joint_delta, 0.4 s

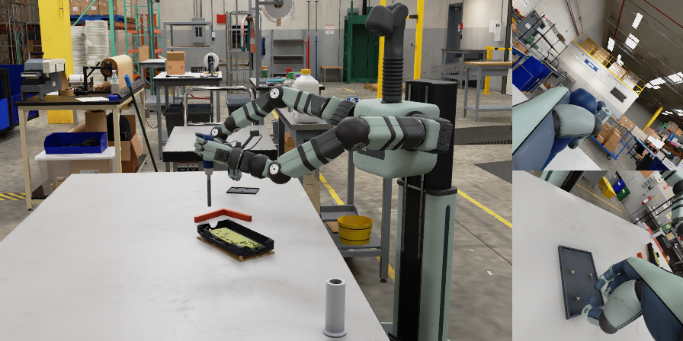R joints 127 60 -12 58 -3 -84 -144, 361 -550 36, -1 4 -100, -6 100 4, 4, tips 14 28 90, 15 51 92, 5 37 62, -8 34 56. L joints 100 9 46 68 -42 34 15, 689 -78 295, 32 -93 21, -91 -36 -21, 0, tips 31 -53 87, 16 -29 65, 5 -27 63, -7 -23 59. Torso joints 632. Base. Camera 1300 1561 589, -43 -88 -22, -90 44 -1

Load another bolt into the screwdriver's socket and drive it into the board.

R472509515494491509497499t500500501i500500500m500500499r500500500 L502501500502503500500500t498490493i500493477m500491480r498487480 B500500500
